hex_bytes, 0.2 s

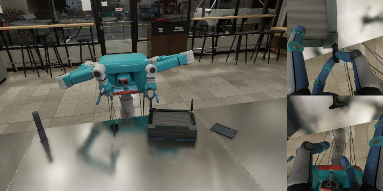R -247 567 1122, 16 96 24, -65 -8 76, 34, tips 0 -23 123, 94 0 110, 0 24 123, -95 0 110. L 34 624 1189, -3 99 -15, -79 -11 -60, 2, tips 0 10 121, 75 0 122, 0 -6 119, -75 0 122. Base. Camera 793, -1 45 89, 100 3 0

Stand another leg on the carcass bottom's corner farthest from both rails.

801800806800800800BB480080080080080080080080080080080080080D800822800800800FFF800800800800800800800800800800800800800800800
